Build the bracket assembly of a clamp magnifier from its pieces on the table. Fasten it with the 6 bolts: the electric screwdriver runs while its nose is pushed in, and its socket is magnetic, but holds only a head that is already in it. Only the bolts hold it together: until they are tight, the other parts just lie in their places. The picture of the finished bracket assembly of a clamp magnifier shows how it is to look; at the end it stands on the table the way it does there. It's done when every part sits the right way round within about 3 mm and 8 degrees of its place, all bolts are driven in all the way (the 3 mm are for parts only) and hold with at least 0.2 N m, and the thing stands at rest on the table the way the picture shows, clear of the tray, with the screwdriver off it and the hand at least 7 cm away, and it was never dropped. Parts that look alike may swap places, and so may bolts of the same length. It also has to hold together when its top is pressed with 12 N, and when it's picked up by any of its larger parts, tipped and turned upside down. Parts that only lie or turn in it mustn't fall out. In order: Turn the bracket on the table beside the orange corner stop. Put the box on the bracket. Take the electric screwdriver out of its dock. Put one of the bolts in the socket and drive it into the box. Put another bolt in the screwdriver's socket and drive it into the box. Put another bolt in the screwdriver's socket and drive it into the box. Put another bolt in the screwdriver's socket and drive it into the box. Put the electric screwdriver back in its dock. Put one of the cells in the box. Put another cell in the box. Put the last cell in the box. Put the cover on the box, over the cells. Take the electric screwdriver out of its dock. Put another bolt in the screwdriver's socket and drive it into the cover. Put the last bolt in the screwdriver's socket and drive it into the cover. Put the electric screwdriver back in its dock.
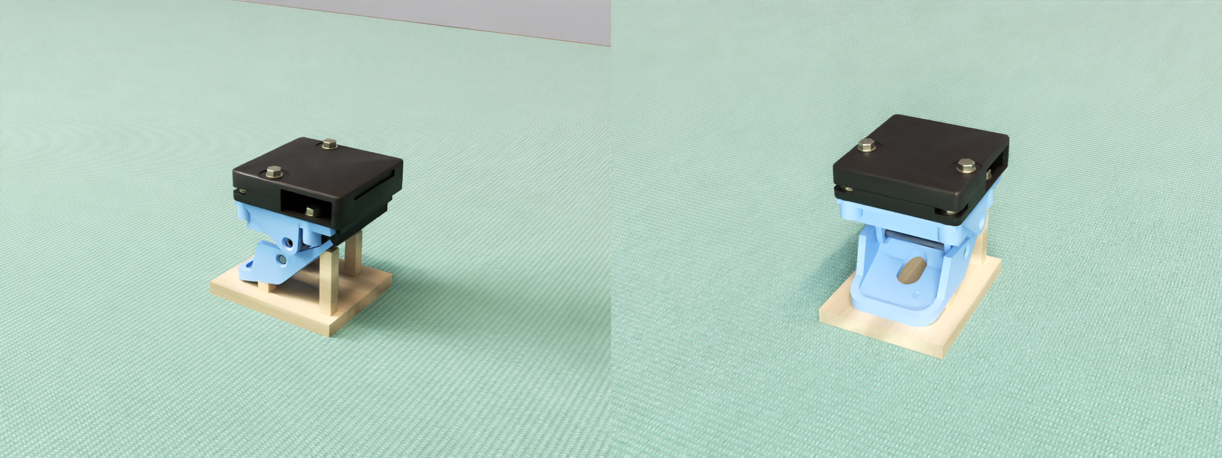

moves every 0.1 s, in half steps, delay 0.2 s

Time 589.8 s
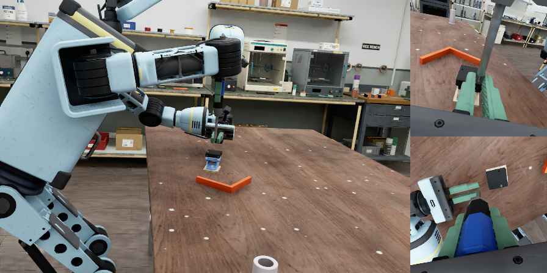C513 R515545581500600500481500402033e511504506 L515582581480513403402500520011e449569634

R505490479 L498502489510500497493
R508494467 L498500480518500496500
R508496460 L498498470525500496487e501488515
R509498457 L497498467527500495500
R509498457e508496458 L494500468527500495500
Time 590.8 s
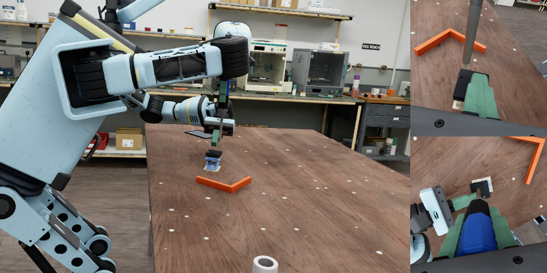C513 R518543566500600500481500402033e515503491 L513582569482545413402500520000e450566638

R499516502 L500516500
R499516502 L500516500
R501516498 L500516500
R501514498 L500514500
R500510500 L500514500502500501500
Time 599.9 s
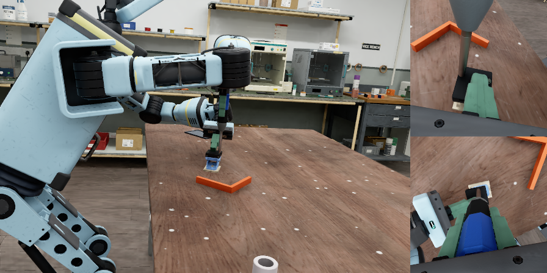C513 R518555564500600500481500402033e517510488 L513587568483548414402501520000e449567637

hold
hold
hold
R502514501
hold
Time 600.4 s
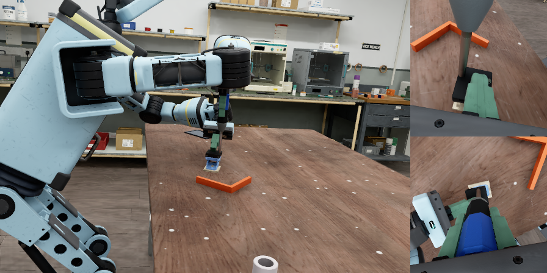C513 R518555565500600500481500402033e517510488 L513587568483548414402501520000e449567637

hold
R503514499
hold
R502514501
R502514501
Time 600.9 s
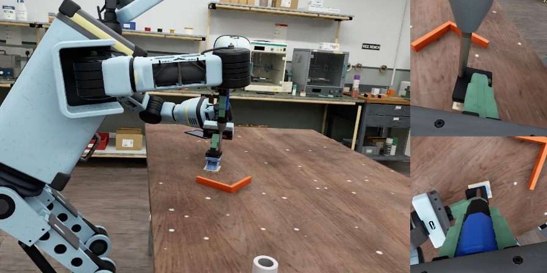C513 R518555564500600500481500402033e517510488 L513587568483548414402501520000e449567637

hold
hold
R502516501
hold
R502514501
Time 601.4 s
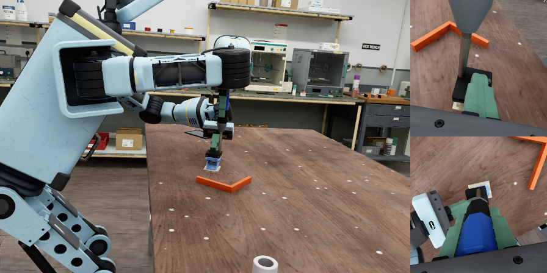C513 R518555565500600500481500402033e517510488 L513587568483548414402501520000e449567637

hold
hold
hold
R503514499
hold
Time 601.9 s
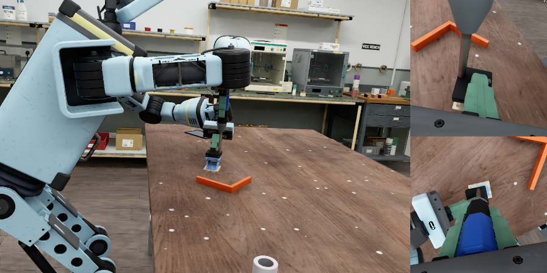C513 R518555565500600500481500402033e517510488 L513587568483548414402501520000e449567637

R502514501
R502514501
hold
hold
R502514501
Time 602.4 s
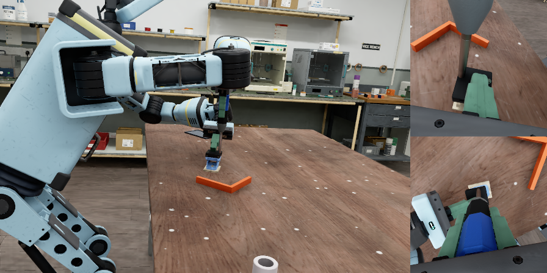C513 R518556565500600500481500402033e517510488 L513587568483548414402501520000e449567637

hold
R502514501
hold
hold
R503514499
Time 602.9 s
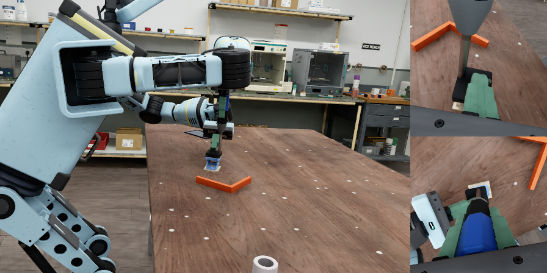C513 R518556565500600500481500402033e517510488 L513587568483548414402501520000e449567637

hold
R502514501
R502514501
hold
hold
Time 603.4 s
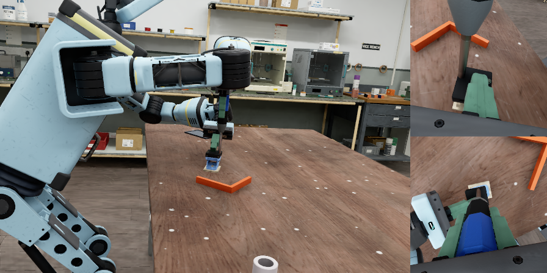C513 R518556565500600500481500402033e517510488 L513587568483548414402501520000e449567637

Re504582512
hold
hold
hold
hold
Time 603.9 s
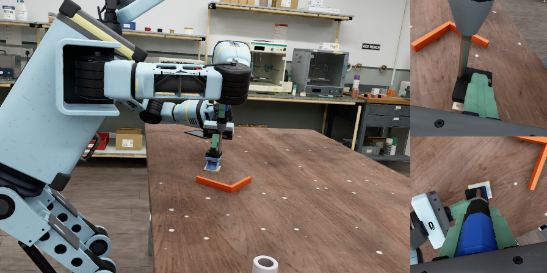C513 R518556565500600500481500402033e517520490 L513587568483548414402501520000e449567638

hold
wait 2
Re499498496
R502510501
R502506501500502500500e499486496
R504496501500506500500e499476496
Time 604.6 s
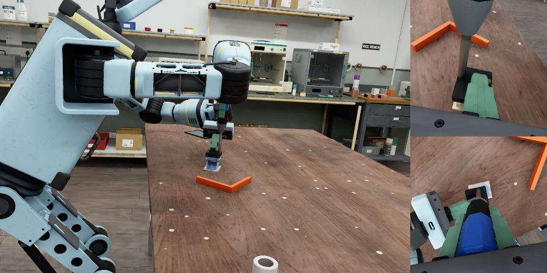C513 R518556565500600500481500402033e517519490 L513587568483548414402501520000e449567637

R504482501499508502500e499466496 L499516502
R503472499500510500500e498460495 L499512502e501508503
R503448499501512498500 L499504504
R503440492501514498500 L500492506
R500458477499514502500e497462480 L502476518
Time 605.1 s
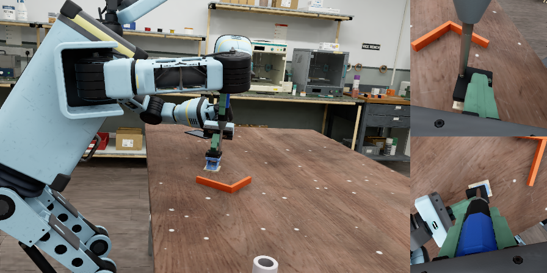C513 R519551565500600500474500403033e517513489 L513587568482549414402500520000e449568638

R502466458500512500500e496458458 L506458530500500500514e505478515
R503478437500512500500 L508450539500500500507
R504496417499514502500 L506450544502500501515
R506496405500514500500 L512430551
R505508396500514500500e489508399 L511432553500502500520
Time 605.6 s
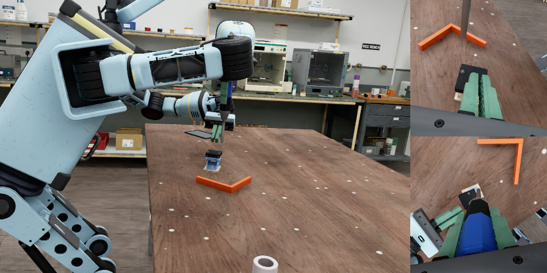C513 R519542553500600499462499408033e516504480 L514578575482549415402500520005e450563641

R504508398500514500500 L512426551
R504506399500514500500 L509428546499500502510
R503504401499512502500 L508444532
R503506401499512502500e466510411 L505468521
R508506401498512499500 L502484511
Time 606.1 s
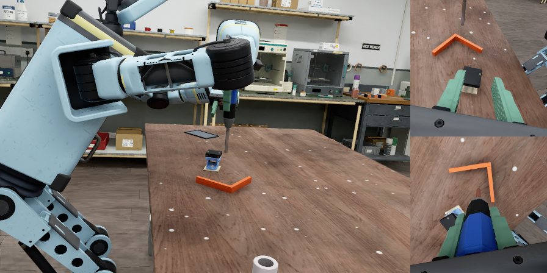C513 R521544525500600500450500414033e512506453 L517558589482549415402500520039e453552646

R509504401498514499500
R506506405499514502500
R506506405500512500500 L500500500500500500504
R504510404500512500500e442514429
R504510404500514500500 L500500500500500500497
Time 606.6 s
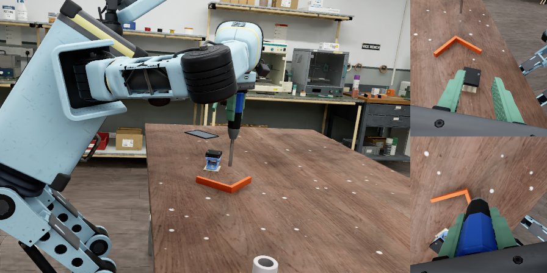C513 R523546498499600500439500421033e501511429 L518555591482549415402499520039e454549647

R506510405498514499500
R505510402497512501500
R507504403500512500500
R508504401500514500500
R507504403500514500500
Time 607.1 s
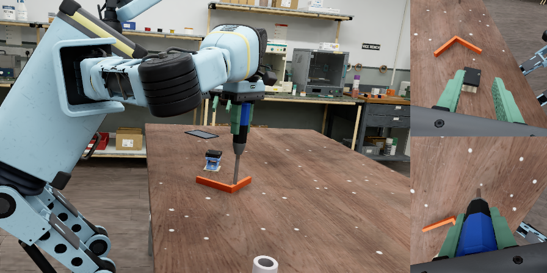C513 R525549471499600500430500429033e484515412 L518555591482549415402499520040e454548646

R506504405498514499500
R504502404498512499500e449514476
R503500401500512500500
R502498405500514500500
R502498405498514499500e462510487
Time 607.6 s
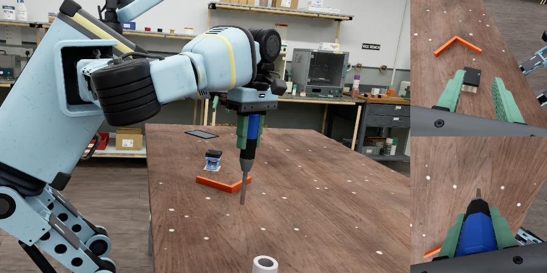C513 R526551444500600500422500438033e467519402 L518555591482549415402499520040e454549646

R504500399498514499500
R506496398500514500500
R507486403500514500500
R503478408500512500500
R504468412498512499500
